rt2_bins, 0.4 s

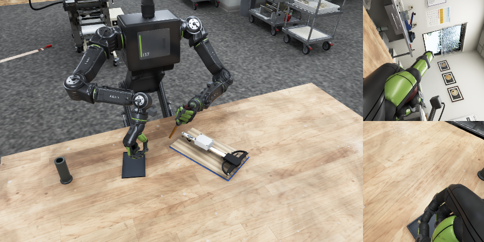R 594 -221 84, 36 24 -90, 30 -94 -14, 0, tips 18 41 105, 19 54 107, 6 45 63, -10 43 56, -22 41 51. L 550 -69 260, 0 -90 43, -99 6 12, 0, tips 68 -94 79, 22 -40 77, 5 -33 69, -11 -32 67, -29 -46 76. Base. Camera 1402 -383 907, -73 30 -62, 37 93 1

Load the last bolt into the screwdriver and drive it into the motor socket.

0 112 114 125 92 73 199 255 128 128 128 128 128 128 128 128 128 128 128 128 128 128 128 166 105 126 78 167 133 255 128 128 128 128 128 128 128 128 128 128 128 127 128 128 128 128 128 128
